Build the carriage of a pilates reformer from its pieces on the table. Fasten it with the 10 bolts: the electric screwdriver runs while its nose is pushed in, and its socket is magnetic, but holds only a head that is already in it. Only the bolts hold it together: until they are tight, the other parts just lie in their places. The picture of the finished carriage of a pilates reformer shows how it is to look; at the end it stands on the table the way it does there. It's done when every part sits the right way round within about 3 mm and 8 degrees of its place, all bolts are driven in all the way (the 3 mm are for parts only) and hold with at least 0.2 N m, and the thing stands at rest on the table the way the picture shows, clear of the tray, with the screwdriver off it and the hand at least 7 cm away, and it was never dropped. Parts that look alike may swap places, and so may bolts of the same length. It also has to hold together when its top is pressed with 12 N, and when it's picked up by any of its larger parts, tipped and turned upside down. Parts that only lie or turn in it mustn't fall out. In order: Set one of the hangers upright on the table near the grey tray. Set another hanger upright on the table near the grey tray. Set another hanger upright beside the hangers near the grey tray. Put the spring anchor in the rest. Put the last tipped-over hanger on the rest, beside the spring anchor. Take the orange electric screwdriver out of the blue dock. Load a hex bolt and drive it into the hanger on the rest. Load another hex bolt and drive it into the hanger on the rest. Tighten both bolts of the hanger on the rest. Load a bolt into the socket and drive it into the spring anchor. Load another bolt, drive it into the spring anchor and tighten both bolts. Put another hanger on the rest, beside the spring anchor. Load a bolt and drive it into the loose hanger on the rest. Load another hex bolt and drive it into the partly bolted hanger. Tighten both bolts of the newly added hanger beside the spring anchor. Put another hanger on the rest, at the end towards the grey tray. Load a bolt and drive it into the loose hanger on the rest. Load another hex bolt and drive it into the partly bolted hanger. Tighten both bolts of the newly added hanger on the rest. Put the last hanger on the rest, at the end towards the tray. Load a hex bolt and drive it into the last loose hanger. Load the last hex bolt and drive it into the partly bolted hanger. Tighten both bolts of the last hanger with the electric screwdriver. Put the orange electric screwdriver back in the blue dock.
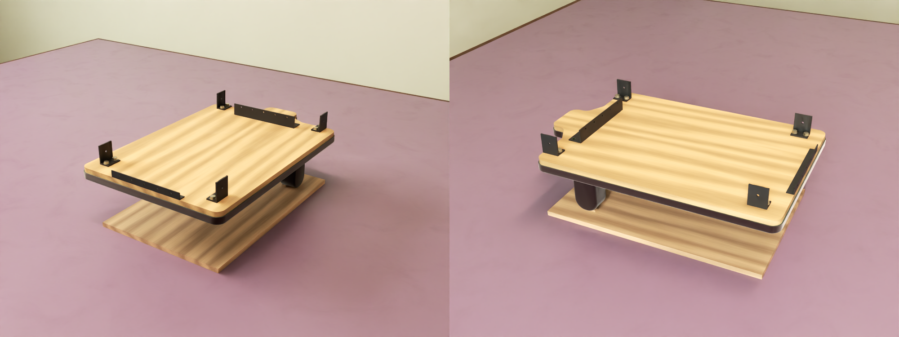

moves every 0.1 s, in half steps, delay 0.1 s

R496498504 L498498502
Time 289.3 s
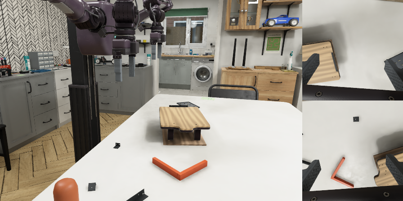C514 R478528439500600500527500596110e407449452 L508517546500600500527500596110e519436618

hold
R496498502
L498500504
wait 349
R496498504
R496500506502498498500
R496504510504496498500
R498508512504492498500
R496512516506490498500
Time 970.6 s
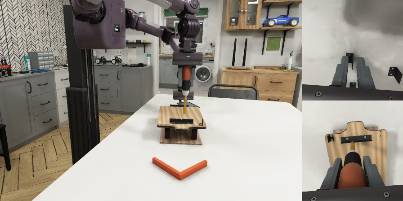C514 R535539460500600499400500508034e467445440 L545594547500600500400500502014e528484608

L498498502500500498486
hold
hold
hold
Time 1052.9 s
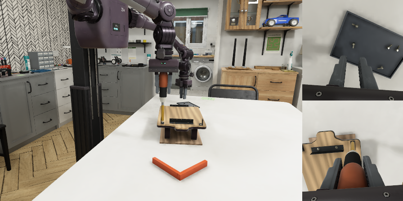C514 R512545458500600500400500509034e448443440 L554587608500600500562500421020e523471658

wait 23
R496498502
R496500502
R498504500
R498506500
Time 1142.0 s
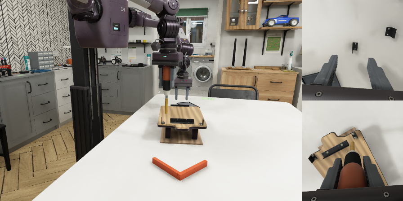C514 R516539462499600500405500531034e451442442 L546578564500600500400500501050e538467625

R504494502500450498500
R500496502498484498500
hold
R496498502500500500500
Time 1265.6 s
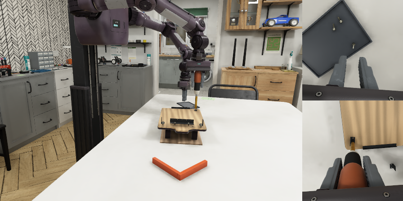C514 R558550518499600498401500511034e493450493 L555587592500600500463500407020e529472646

hold
hold
R498506500
R498504502
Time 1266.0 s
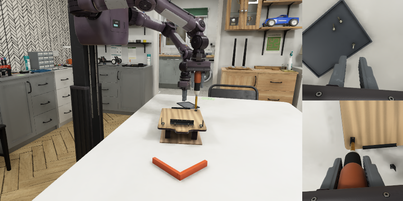C514 R558551517500600498401500511034e493451493 L555587592500600500463500407020e529472646

R498496502
R498486500
R498486500
R496488500
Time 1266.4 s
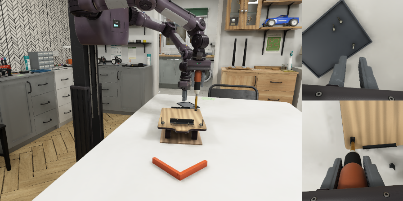C514 R558549517499600499401499511034e493450493 L555587592500600500463500407020e529472646

R496486502
R498482502
R500474502
R496472498
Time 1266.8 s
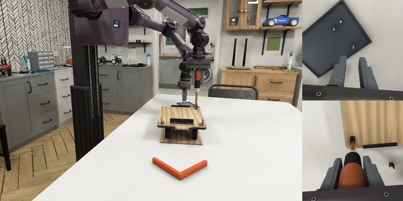C514 R558546518500600499401500511034e493448492 L555587592500600500463500407020e529472646

R492474498
R488474500
R484474502
R480478506
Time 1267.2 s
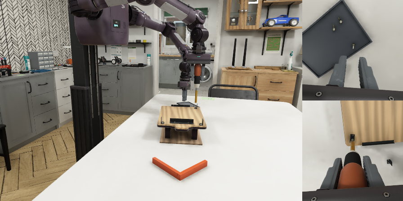C514 R557541518500600499401500511034e492444490 L555587592500600500463500407020e529472646

R480484506
R482488506
hold
hold
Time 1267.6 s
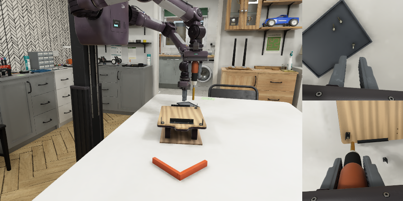C514 R554539520500600499401500511034e491442488 L555587592500600500463500407020e529472646

R496498498
hold
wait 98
L498500498500500500491
L506506496
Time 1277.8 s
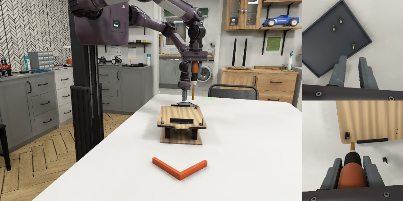C514 R554539520500600499401500511034e491442488 L555587592500600500463500407020e529472646

L514514494
L522524492500502500500
L524532488
L518530490
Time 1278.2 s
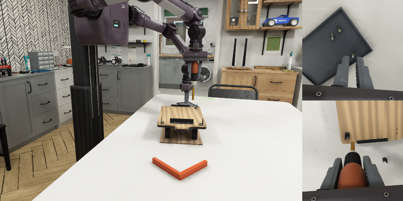C514 R554539520500600499401500511034e491442488 L559592590500600500462499407011e531475641

L508524494
L500516498
L496512500
hold
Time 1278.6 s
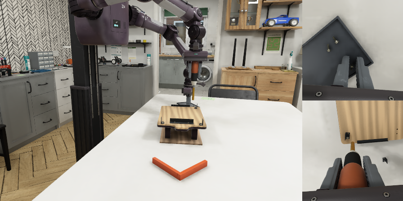C514 R554539520500600499401500511034e491442488 L561597590500600500462499407011e531478638

L498500500
L498500500500500500489
hold
hold
hold
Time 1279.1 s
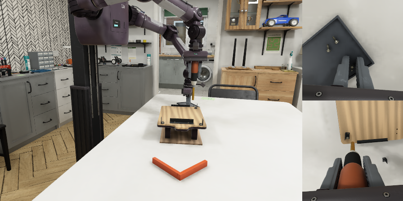C514 R554539520500600499401500511034e491442488 L561597590500600500462500407006e531478638

hold
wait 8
L496496498
L498492498
L504488502
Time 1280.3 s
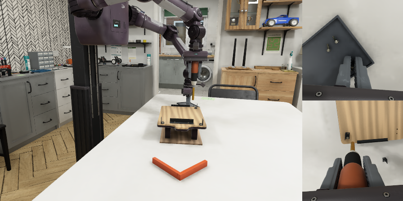C514 R554539520500600499401500511034e491442488 L561597590500600500462499407006e531478638

L508488506
L510492508
L512498508
L508504506
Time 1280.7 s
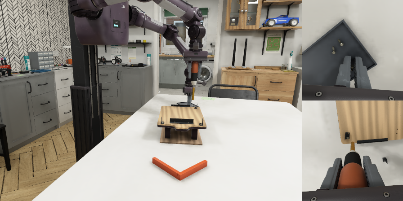C514 R554539520500600499401500511034e491442488 L563596591500600500462499407006e531477639

L502506502
L500506500
hold
L496500500
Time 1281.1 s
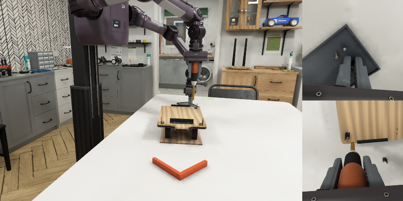C514 R554539520500600499401500511034e491442488 L564597592499600500462499407006e531478638

hold
hold
L498498500
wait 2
L498498500500500498514
L498498500500500498506
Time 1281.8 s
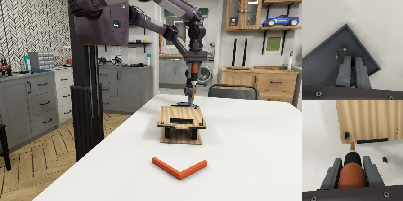C514 R554539520500600499401500511034e491442488 L564597592500600500462499407006e531478638

hold
hold
hold
hold
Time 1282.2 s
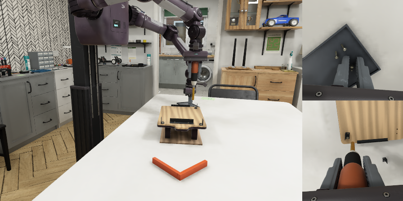C514 R554539520500600499401500511034e491442488 L564597592500600499462500407012e531478638

hold
L496494500
L496490500500500500506
L492482502
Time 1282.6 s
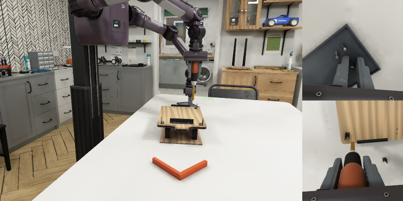C514 R554539520500600499401500511034e491442488 L564597592500600499462500407012e531478638

L486476504
L478476508
L474480510
L476486510
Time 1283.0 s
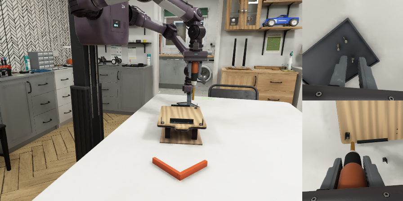C514 R554539520500600499401500511034e491442488 L562593593500600499462500407018e530475642

L482490506
L490494502
L494496500
hold
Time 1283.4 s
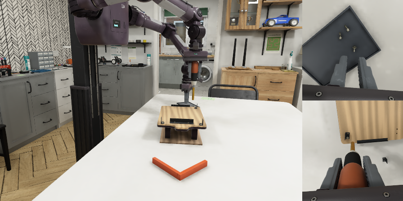C514 R554539520500600499401500511034e491442488 L558591595500600499462499407018e529474645

hold
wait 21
L498498498500500500491
L500504498
L502510496502498500500
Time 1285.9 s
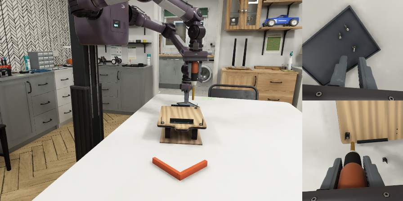C514 R554539520500600499401500511034e491442488 L559591595500600499462499407018e529474645

L504516496502496500500
L506520496500496500500
L502518498
L498514500
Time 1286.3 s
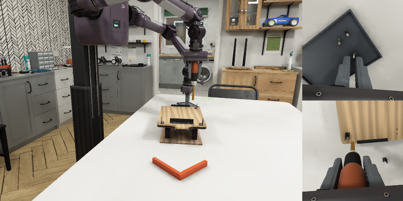C514 R554539520500600499401500511034e491442488 L560595594499600500464500407008e530476642

L498508500
L496504498
hold
hold
hold
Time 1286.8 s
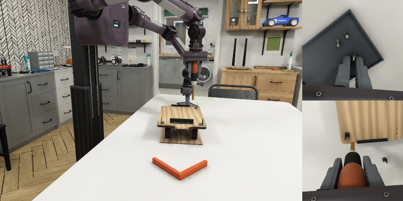C514 R554539520500600499401500511034e491442488 L560597594500600500464500407008e530478641

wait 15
L498500498500500500492
hold
hold
hold
hold
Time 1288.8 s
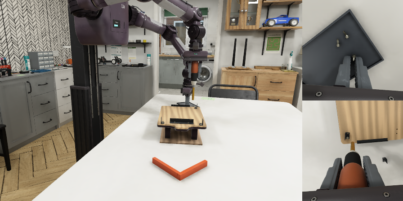C514 R554539520500600499401500511034e491442488 L560597594500600500464500407001e530478641

hold
hold
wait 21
L498498500
L498494500
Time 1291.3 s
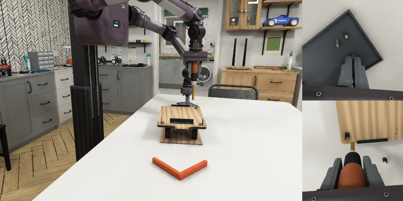C514 R554539520500600499401500511034e491442488 L560597594500600500464500407002e530478641

L496484498498502498500
L496472494494504496500
L494464488490508494500
L490460480484512492500
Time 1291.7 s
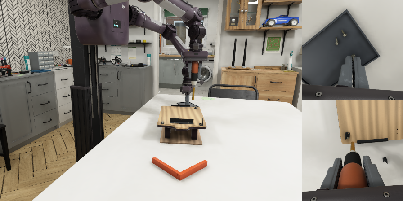C514 R554539520500600499401500511034e491442488 L559592592502600495461497408002e529475646

L488460472478514490500
L485462464476516488500
L483466456474516486500
L481470452474518484500e484488524
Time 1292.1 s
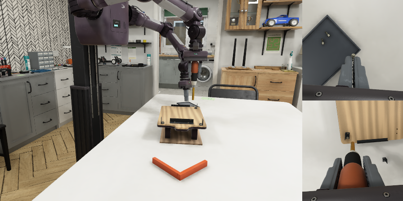C514 R554539520500600499401500511034e491442488 L557585585509597477450485415002e524471655

L481472450476518484500
L481476450476516484500
L477480450476516482500
L475478450476516482500
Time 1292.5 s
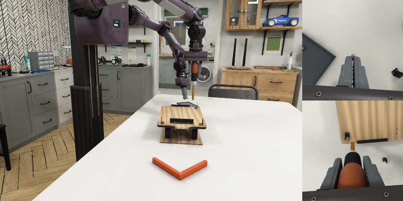C514 R554539520500600499401500511034e491442488 L553579574516590459437477426002e520470659

L475478448476516482500
L477482446476514480500
R494494498 L477484446476514478500
R494490498500496500500 L477484446478514478500
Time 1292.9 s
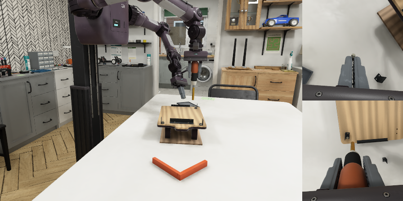C514 R554539520500600499401500511034e491442488 L548576562523578441425475438002e518473660

R490482502500490500500 L477484448478512478500
R482474508500484500500 L477486450478512478500
R474466512500478500500 L475486452478512476500
R468460517500474500500 L475486452478510474500e508530478
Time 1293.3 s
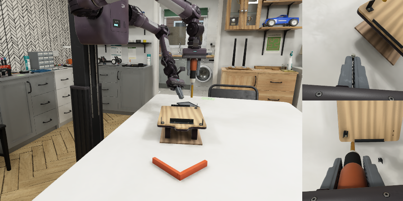C514 R552535521500600499400500502034e491440487 L544573553528564429417478448002e518477659

R464460519500472500500 L475486450478510474500
R460466521502470500500 L479488448480510476500
R456474521502468500500 L477490450480508476500
R454482521500468500500 L477492452480506474500
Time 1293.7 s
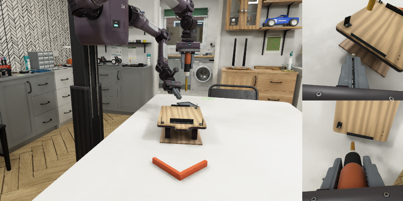C514 R543527526500600499403500476034e487432483 L539570541533544416410488459002e519486652

R458492521500472500500 L477494456480506474500
R464502521500476500500 L479494462482504478500
R474508514500480500500 L483496470486504482500
R484508506500486500500 L490498480492502488500
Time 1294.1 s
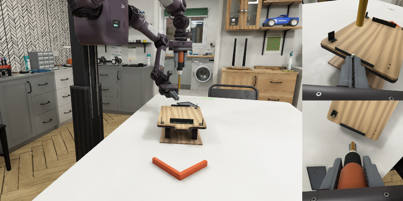C514 R536527530501600499409500458034e486430482 L535569532535526410407498463002e518496645

R490506500 L494498488496500494500
R494500500500498500500
R496498500
hold
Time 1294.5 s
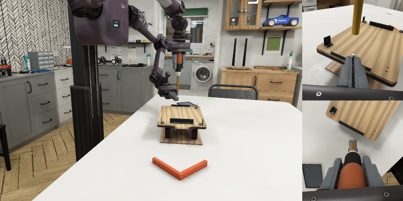C514 R535529530501600499411500455034e486430482 L535569531536524410407500463002e517498643

hold
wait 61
R496500498
R494506498
R494514500
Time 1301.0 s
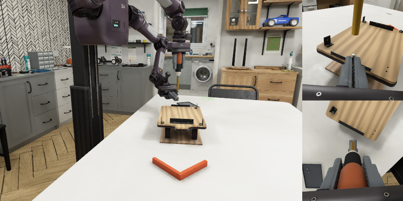C514 R535529530501600499411500455034e486431481 L535569531536524410407500463002e517498643

R496520502
R496524502e506512508
R494524500
R494518500
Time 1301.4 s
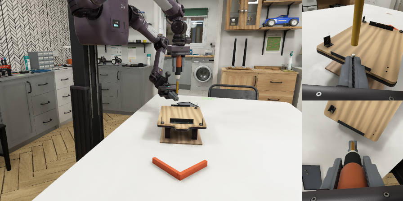C514 R535534531500600499410500455034e487434482 L535569531536524410407500463002e517498644

R496510500
hold
R496498498
hold
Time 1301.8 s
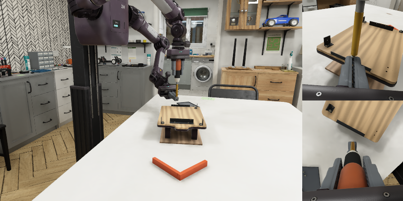C514 R534537531501600499411500455034e488435482 L535569531536524410407500463002e517498644

hold
hold
hold
hold
hold
hold
hold
R498498500
hold
hold
hold
hold
hold
R498496498
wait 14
R498500500
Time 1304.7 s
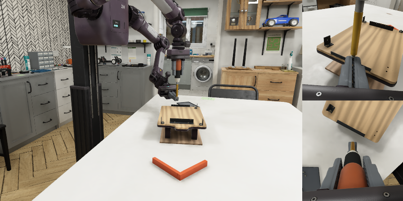C514 R535537531501600499411500455034e488435483 L535569531536524410407500463002e517498644

R496502500
R496504498
hold
R496500498500522500500
